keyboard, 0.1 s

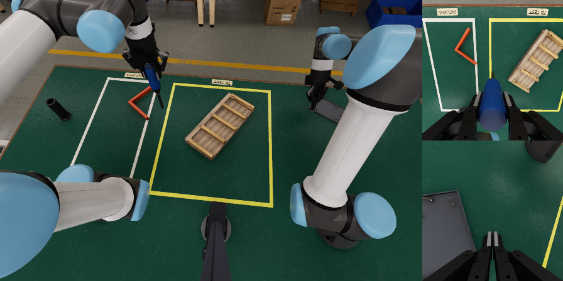R 440 781 585, 4 82 -57, -81 -31 -50, 2. L -190 534 528, 0 100 0, 99 0 -10, 35. Camera 845, 0 88 47, 100 0 0

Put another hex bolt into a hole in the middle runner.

R> a15 i1 q3 j3 x2 L> x15
